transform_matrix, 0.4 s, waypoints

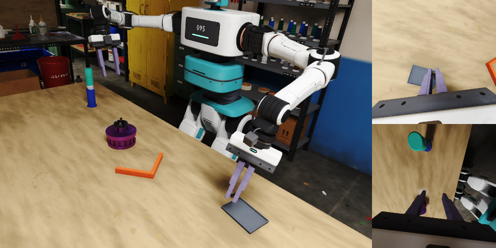R 445 -253 961, 1 30 -95, -100 9 1, 54. L 512 534 836, 25 -11 -96, 32 -93 19, 10. Base. Camera 1010 854 1337, -61 -64 -46, -74 67 6
right matrix: -0.091 -0.996 0.014 0.445 -0.949 0.091 0.303 -0.253 -0.303 0.014 -0.953 0.961; gripper: 0.054
left matrix: 0.912 0.323 0.254 0.512 0.358 -0.928 -0.105 0.534 0.202 0.187 -0.961 0.836; gripper: 0.010
base: 0.000 0.000 0.000

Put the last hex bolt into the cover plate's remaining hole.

right matrix: -0.207 -0.978 0.006 0.480 -0.976 0.207 0.070 -0.360 -0.070 0.009 -0.998 0.989; gripper: 0.065
left matrix: 0.879 -0.045 0.474 0.518 0.129 -0.935 -0.329 0.423 0.458 0.351 -0.817 0.889; gripper: 0.000
